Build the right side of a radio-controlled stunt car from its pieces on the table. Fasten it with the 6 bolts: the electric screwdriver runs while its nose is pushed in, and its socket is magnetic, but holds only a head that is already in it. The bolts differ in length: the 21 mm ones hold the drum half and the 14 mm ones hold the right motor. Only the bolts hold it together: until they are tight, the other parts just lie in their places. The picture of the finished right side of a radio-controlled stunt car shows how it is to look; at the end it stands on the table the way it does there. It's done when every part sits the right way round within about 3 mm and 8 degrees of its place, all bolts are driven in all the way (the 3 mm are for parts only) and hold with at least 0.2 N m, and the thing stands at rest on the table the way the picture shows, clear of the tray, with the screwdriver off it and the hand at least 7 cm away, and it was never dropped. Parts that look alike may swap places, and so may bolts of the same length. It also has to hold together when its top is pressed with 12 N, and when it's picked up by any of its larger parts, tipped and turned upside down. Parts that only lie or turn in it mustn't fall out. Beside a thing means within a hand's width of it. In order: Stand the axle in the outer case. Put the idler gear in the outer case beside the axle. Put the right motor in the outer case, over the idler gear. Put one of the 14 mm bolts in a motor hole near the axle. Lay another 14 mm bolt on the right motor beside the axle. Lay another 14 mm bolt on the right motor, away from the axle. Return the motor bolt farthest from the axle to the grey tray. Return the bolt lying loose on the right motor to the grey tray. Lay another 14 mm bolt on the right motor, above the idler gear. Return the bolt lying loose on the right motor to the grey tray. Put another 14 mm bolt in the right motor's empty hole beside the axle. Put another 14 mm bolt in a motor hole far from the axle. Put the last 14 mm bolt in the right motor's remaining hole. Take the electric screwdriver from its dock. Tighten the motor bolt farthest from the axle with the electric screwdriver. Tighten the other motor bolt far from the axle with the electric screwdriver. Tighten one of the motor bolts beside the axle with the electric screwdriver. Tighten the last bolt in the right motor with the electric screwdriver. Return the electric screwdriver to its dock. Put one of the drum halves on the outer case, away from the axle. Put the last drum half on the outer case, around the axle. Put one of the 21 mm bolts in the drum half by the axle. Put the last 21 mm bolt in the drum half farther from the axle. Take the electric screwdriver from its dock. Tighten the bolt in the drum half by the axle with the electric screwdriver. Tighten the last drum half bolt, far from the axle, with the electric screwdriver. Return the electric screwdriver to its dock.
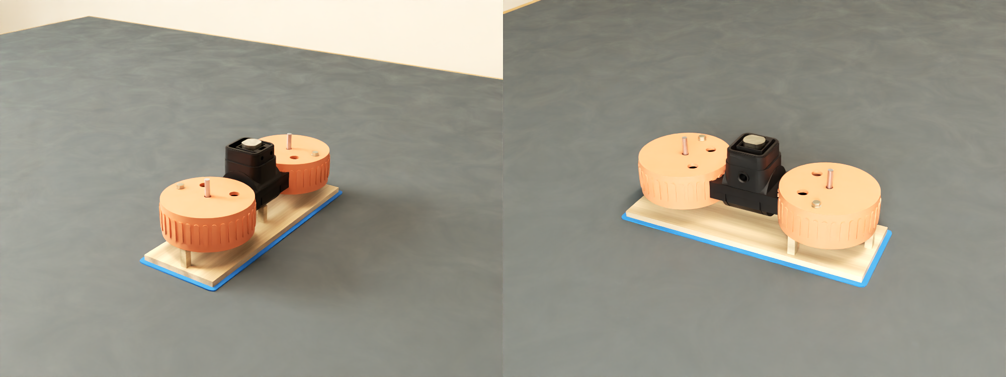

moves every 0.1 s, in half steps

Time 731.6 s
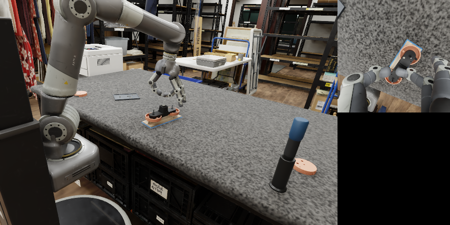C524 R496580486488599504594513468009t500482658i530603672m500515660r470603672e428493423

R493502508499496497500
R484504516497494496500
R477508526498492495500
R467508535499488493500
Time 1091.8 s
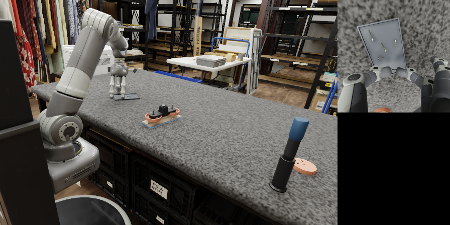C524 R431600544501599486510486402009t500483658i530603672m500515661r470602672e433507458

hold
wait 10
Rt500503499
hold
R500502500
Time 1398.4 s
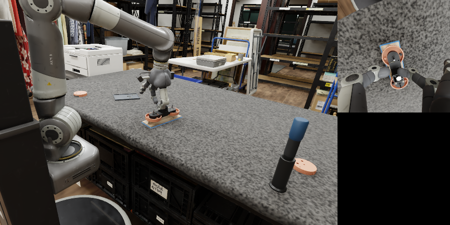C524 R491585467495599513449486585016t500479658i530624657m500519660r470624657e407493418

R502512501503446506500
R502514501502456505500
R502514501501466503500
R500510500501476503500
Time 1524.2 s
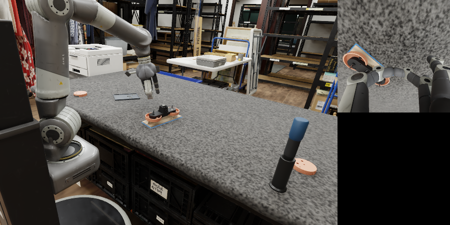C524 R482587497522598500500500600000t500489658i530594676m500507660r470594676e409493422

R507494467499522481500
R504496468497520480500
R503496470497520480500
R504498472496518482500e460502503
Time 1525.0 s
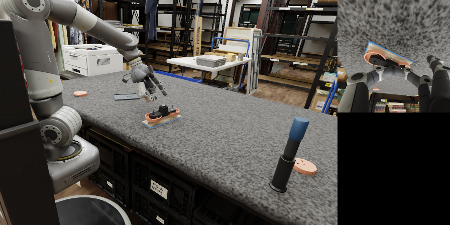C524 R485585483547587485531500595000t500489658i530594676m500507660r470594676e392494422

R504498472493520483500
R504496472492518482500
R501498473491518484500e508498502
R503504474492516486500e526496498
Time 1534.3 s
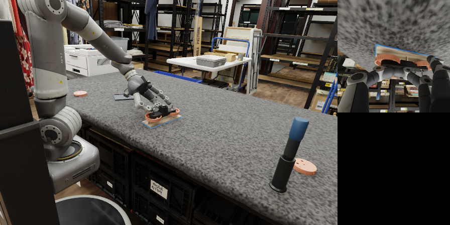C524 R486593472559572464552501585000t500489658i530595676m500507660r470594676e405493423

R502500501
R503502499
R503504499
R503504499
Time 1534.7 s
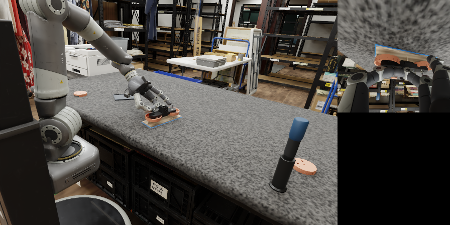C524 R487594472559572464552501585000t500489658i530595676m500507660r470594676e406493423

R503504499
hold
hold
R502500501
hold
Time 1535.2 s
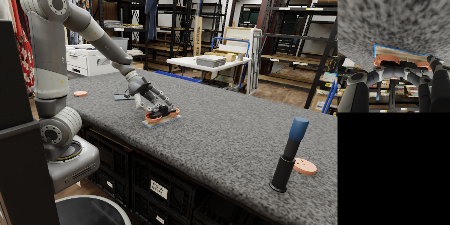C524 R487594472559572464552501585000t500489658i530595676m500507660r470594676e407493423

hold
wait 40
R500502500m500485490
hold
hold
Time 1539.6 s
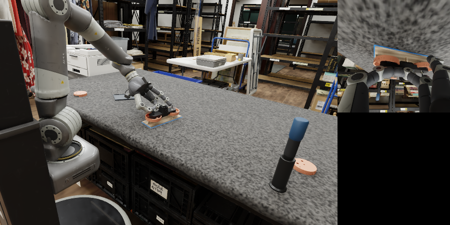C524 R487595472559572464552501585000t500489658i530595676m500507660r470594676e407493423

R498500499
hold
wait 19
R500502500
hold
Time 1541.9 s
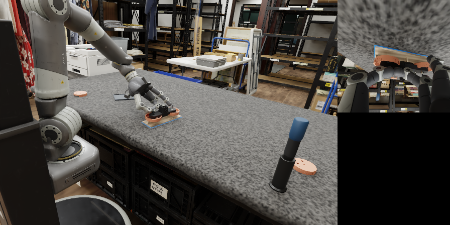C524 R487595472559572464552500585000t500489658i530595676m500507660r470594676e407493423

hold
hold
hold
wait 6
R502502501
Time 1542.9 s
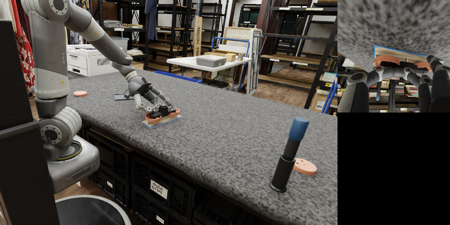C524 R487595472559572464552501585000t500489658i530595676m500507660r470594676e407493423

hold
hold
R500502500
hold
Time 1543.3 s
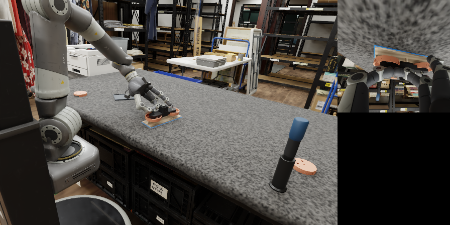C524 R487595472559572464552501585000t500489658i530595676m500507660r470594676e408493423

hold
hold
hold
hold
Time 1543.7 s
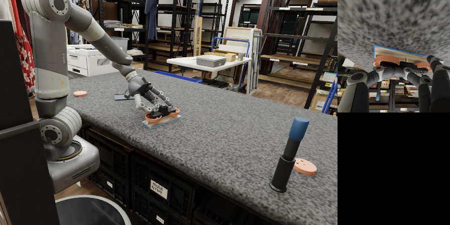C524 R487595472559572464552501585000t500489658i530595676m500507660r470594676e408493423

hold
hold
hold
hold
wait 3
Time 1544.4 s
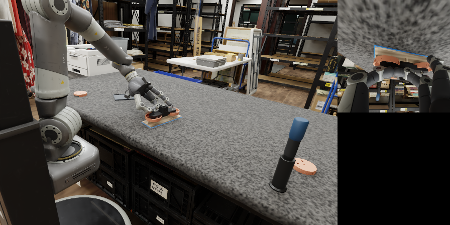C524 R487595472559572464552501585000t500489658i530595676m500507660r470594676e408493423

hold
hold
hold
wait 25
Rt500510493
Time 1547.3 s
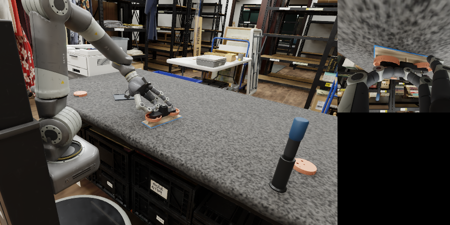C524 R487595472559572464552501585000t500489658i530595676m500507660r470594676e408493423

hold
hold
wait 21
R500500500
hold
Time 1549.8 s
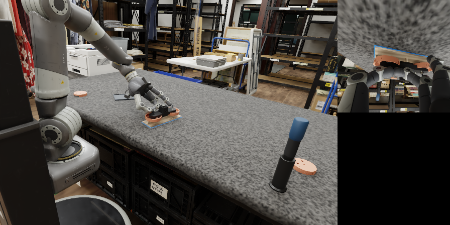C524 R487595472559572464552501585000t500489658i530595676m500507660r470594676e407493423

R498500499
hold
hold
hold
hold
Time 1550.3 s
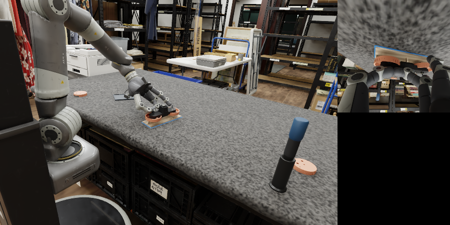C524 R487595472559572464552501585000t500489658i530595676m500507660r470594676e407493423

hold
hold
R499500502
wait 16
R503498499
hold
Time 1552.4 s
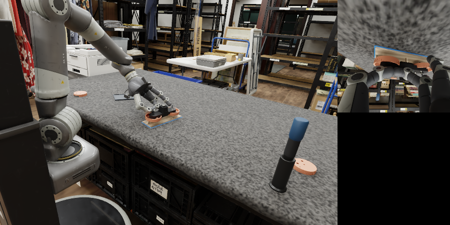C524 R487595472559572464552501585000t500489658i530595676m500507660r470594676e407493423

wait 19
R498500499
hold
hold
hold
hold
hold
hold
hold
hold
hold
hold
hold
hold
R501502498
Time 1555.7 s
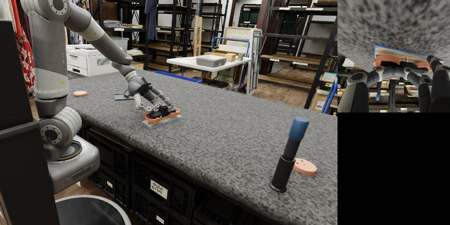C524 R487594472559572464552501585000t500489658i530595676m500507660r470594676e407493423

hold
hold
hold
hold
hold
hold
hold
hold
hold
hold
R500500500
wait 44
R502500501
hold
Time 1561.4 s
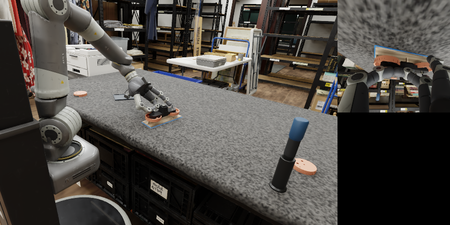C524 R487595472559572464552501585000t500489658i530595676m500507660r470594676e407493423

hold
hold
hold
hold
hold
hold
hold
hold
hold
hold
hold
hold
hold
hold
hold
hold
hold
hold
hold
hold
hold
hold
hold
hold
R500502500
hold
hold
Rt500510494
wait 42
R499500502
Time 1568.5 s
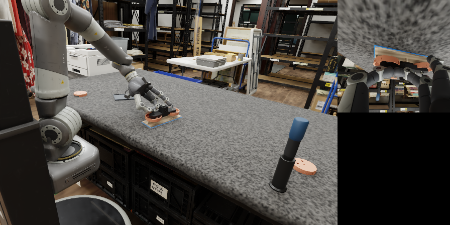C524 R487595472559572464552501585000t500489658i530595676m500507660r470594676e407493423

hold
R500500500
hold
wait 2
R500498500
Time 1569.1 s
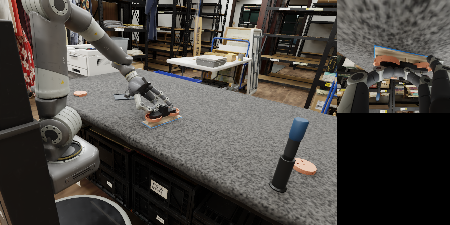C524 R487595472559572464552501585000t500489658i530595676m500507661r470594676e407493423

hold
hold
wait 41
R500502500
hold
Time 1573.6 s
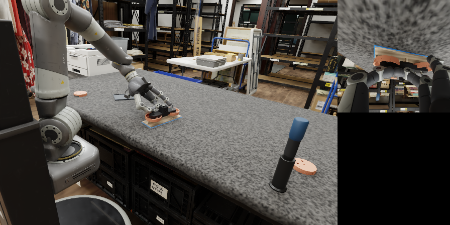C524 R487595472559572464552501585000t500489658i530595676m500507661r470594676e407493423

hold
hold
hold
hold
hold
hold
hold
hold
hold
hold
hold
hold
hold
hold
hold
hold
hold
hold
hold
hold
R500502500
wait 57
R498502499
hold
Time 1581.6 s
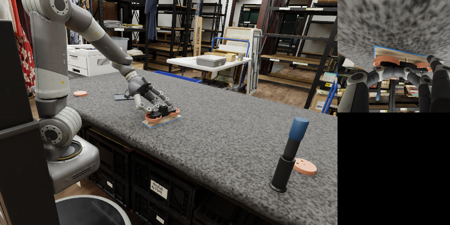C524 R487595472559572464552501585000t500489658i530595676m500507660r470594676e408493423

hold
hold
hold
hold
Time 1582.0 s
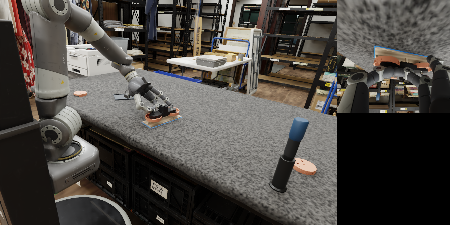C524 R487595472559572464552500585000t500489658i530595676m500507661r470594676e407493423

hold
hold
hold
hold
hold
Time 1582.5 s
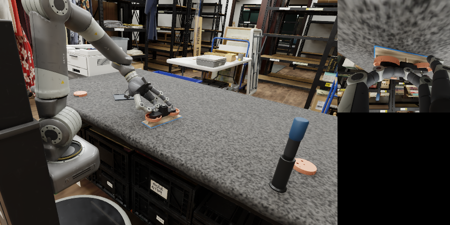C524 R487595472559572464552500585000t500489658i530595676m500507661r470594676e407493423

hold
hold
hold
hold
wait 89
